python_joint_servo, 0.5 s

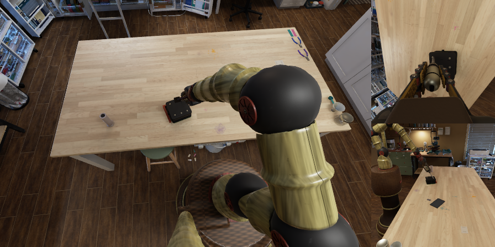R joints -13 -19 70 95 30 3 57, 550 134 207, 48 15 -86, -83 -25 -50, 32. Torso joints 281. Base. Camera 36 187 990, 42 -4 -91, -9 -100 0
arm.servo_j([-0.233, -0.327, 1.230, 1.656, 0.529, 0.058, 0.999])
arm.gripper.move(0.032)
torso.move(0.281)
base.move(0.000, 0.000, 0.000)

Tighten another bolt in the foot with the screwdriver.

arm.servo_j([-0.233, -0.326, 1.226, 1.658, 0.528, 0.057, 0.999])
arm.gripper.move(0.000)
